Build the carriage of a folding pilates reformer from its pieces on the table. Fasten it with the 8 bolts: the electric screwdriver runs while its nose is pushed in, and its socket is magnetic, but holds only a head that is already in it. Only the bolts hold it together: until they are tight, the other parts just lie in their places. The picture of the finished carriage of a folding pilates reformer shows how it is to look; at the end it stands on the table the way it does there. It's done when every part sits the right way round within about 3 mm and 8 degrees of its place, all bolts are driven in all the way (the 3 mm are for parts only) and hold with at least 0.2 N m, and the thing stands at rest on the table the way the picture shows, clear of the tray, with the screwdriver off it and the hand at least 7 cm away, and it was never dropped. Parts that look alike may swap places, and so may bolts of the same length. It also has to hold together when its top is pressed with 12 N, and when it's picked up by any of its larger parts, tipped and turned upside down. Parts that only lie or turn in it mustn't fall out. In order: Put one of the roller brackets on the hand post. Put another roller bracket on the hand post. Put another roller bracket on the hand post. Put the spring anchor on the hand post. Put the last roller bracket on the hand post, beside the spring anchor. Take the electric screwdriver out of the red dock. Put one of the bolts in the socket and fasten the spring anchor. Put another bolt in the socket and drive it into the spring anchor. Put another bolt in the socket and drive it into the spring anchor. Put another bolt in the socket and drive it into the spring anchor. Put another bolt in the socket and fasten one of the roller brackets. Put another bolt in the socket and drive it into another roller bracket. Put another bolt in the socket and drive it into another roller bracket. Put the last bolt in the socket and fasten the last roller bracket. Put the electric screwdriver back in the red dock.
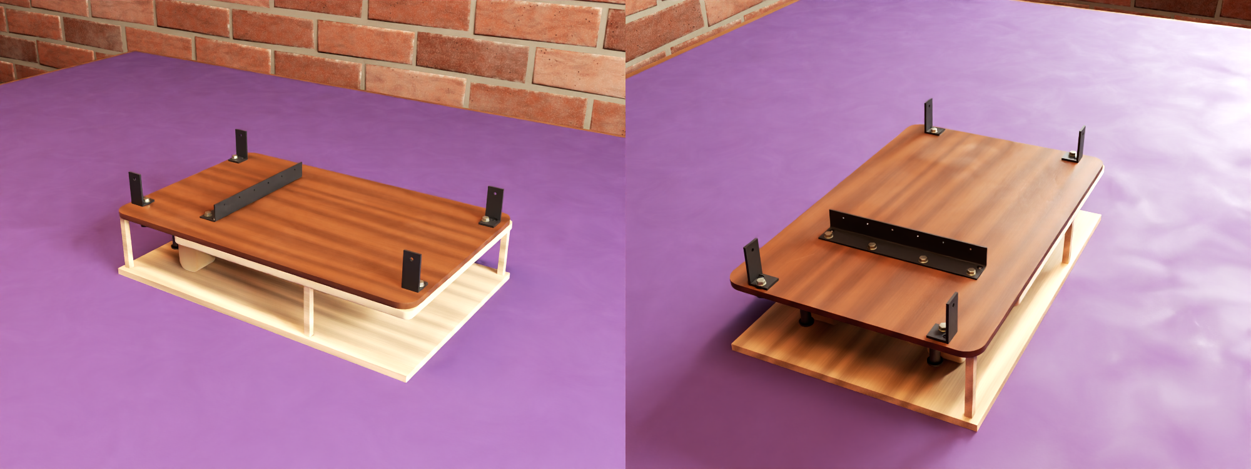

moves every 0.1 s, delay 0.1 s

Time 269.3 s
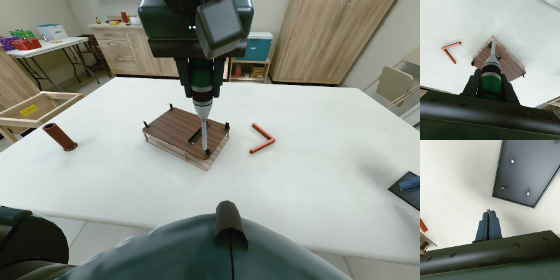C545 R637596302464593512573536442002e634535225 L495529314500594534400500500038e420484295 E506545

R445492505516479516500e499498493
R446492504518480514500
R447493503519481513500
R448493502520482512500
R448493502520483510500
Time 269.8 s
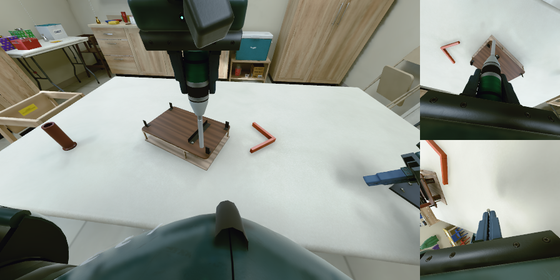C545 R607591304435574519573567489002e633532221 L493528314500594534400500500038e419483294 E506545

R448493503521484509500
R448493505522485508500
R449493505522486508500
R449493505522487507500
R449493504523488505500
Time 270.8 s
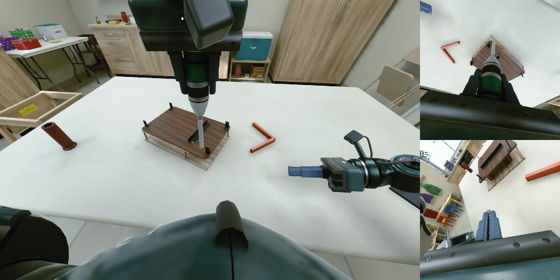C545 R551583308411537526542550575002e634540229 L494528314500594534400500500038e419484294 E506545

R449495502524492500500e497518529
R450494502523493499500
R454493503521494498500
R458495502519495498500
R468496502515496499500
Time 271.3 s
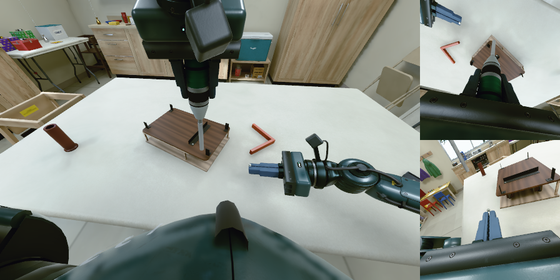C545 R524582309407527527531512594002e632552245 L493530314500594534400500500038e419484295 E506545

R480497502509497499500e495504520
R490499501505499499500
hold
hold
hold
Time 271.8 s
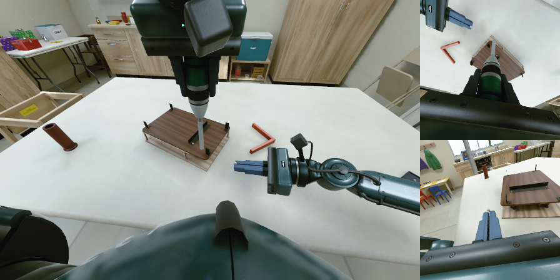C545 R516580310407524527528499596002e629554255 L493529314500594534400500500038e419484295 E506545

R500500500
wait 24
L504500500
L510501499
L519503497
L527505496
L533507496
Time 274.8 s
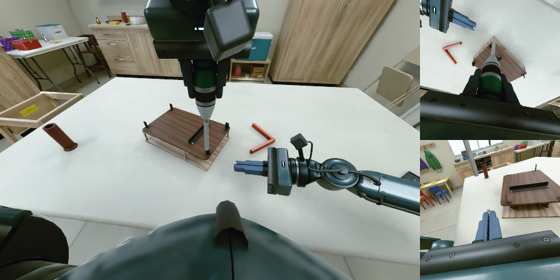C545 R516580310407524527528499596002e629554254 L498530314500594534400500500038e423483296 E506545

L535509496e534496503
L530510497
L522509497
L512507498
L505505499
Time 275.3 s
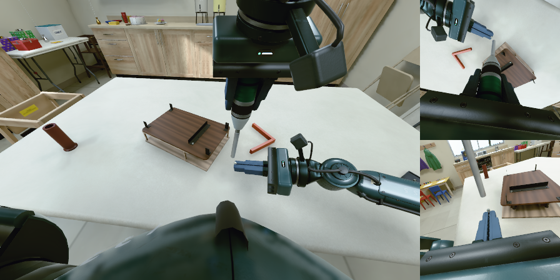C545 R516580310407524527528499596002e629554255 L514535312500594534400500499038e440482298 E506545

hold
hold
hold
hold
L500499500
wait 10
R499498499501500504500 L500499500500501500500
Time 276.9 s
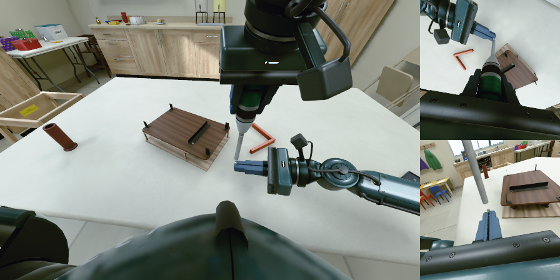C545 R516580310407524527528499596002e629554255 L516537312500594534400500500038e441482298 E506545

R498494499502499509500 L500499500500503500500
R499492500502500508500 L500499500500503500500
R500492500502501504500 L500499500500503500500
R500493500 L500499499500503500500
R500495500 L500499500500503500500
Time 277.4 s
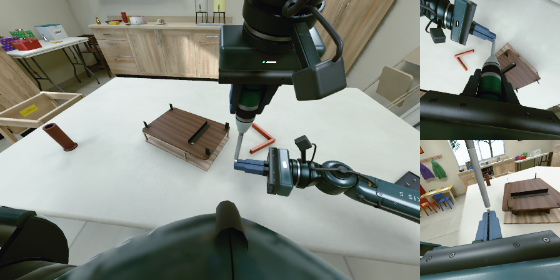C545 R515577309405514528528499596002e628560251 L516537312501594534400500504038e440483299 E506545

R501496500 L500499500500501500500
L500499500500497500500
R500498500
hold
R499499499 L500500499500503500500
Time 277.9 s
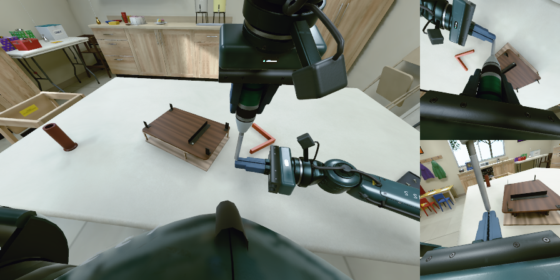C545 R516576309405514528528499596002e629559251 L516537312501594534400500504038e440483299 E506545

R498499499 L500500499500506500500
R498499500 L501501499500506500500
R499499501 L501501500500504499500
R500499502 L500500500500501499500
R501499502 L500499500500497499500
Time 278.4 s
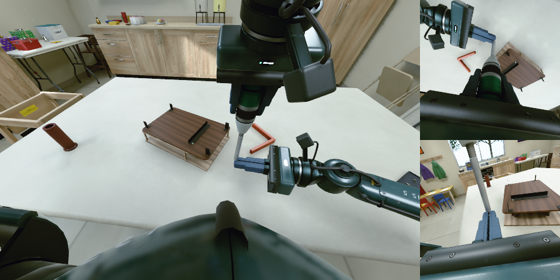C545 R515575309405514528528499596002e629559252 L516537312504594534401500511038e439484300 E506545

R502499501 L500499500500494500500
R502500499 L500500499499493500500
R501500498 L499500499
R500500498 L499499500
L499499500500503501500
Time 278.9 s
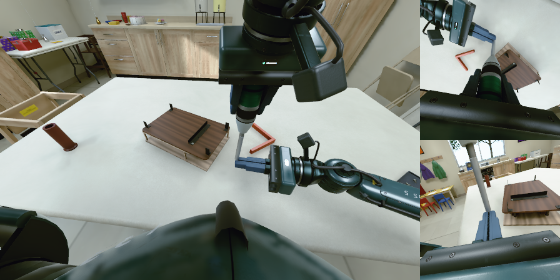C545 R516575309405514528528499596002e629559251 L516537312502594534400501504038e440483299 E506545

R498500499 L500499500501506501500e497500499
R497500500 L500499500501506501500
R498499501 L500498501500504500500
R500499503 L501499501500501499500
R502500503 L501499500501497499500
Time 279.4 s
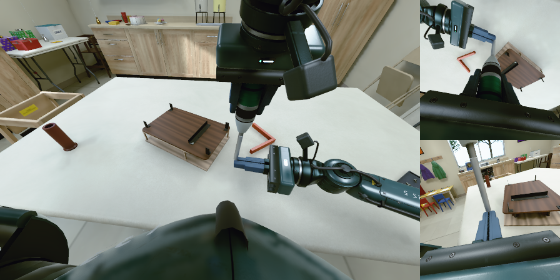C545 R515575309405514528528499596002e629559252 L516536312503594534401500511038e439483299 E506545

R502500501 L501499499500496499500
R501499498
hold
L499500499500500500500
hold
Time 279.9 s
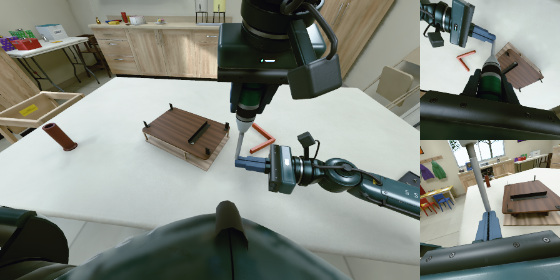C545 R516575310405514528528499596002e629559251 L516536312503594534400501508038e439483299 E506545

L500500500
hold
hold
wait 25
R499500500500500500514
R499500500500500500508
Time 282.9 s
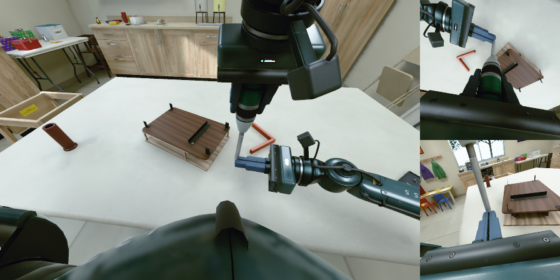C545 R515575310405515528528499596002e629558251 L516536312503594534400500508038e439483299 E506545

hold
hold
L500498500
R501501499 L500497500
R503502499 L499496500
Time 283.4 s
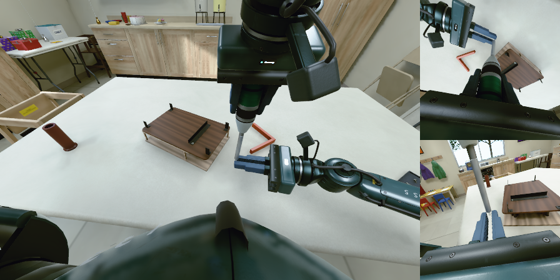C545 R515575310405515528528499596009e629559252 L516537312503594534400500508038e439483299 E506545

R506503497 L499494502
R511503496 L498494506
R517501494 L495497514
R524500493500499498503 L492500524
R531501493500499493503 L490502535e491508507
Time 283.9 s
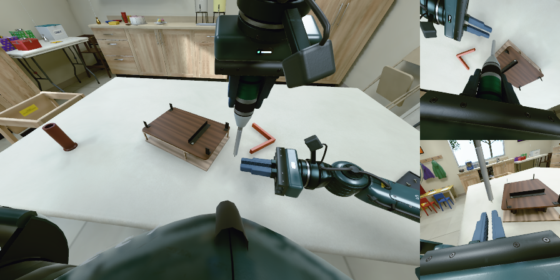C545 R520576308405515528528499596009e630558246 L515535315503594534400501508038e438484300 E506545

R537503494500499488496 L489503542500501500500
R542506495500498482500 L487504545
R546508496499498478500 L486505547
R548510497499497476500 L485506546500501500500
R549511497500496476500 L485506545e494512508
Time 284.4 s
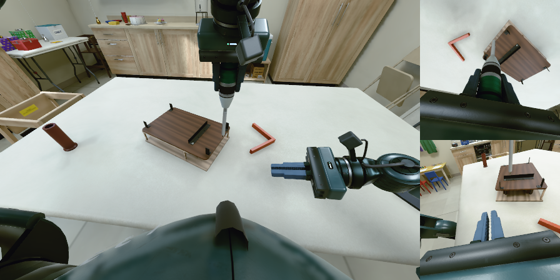C545 R542578304412539525524493597007e634541232 L508537338503594534400500508038e433491305 E506545

R549510498500496476500 L485506546
R549510497499495477500 L485505545
R549510497499495479500 L487506541501501500500
R550509496500495480500 L490508533
R551508496500494480500 L493512523
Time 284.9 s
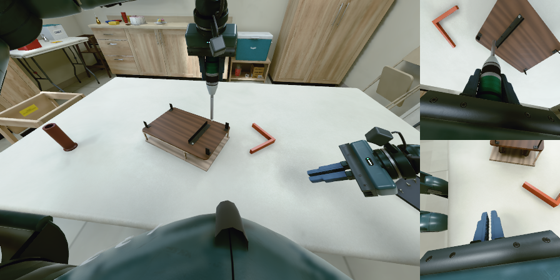C545 R568584303434573518511485598007e633533224 L500541363504594534400500510038e431499310 E506545

R551508496499493481500 L496514514500500500500
R550509496498493483500 L499515506
R550509497499493484500e500502498 L500514501
R550509497499493485500 L500510499
R549507497499493486500 L500505499e499499500
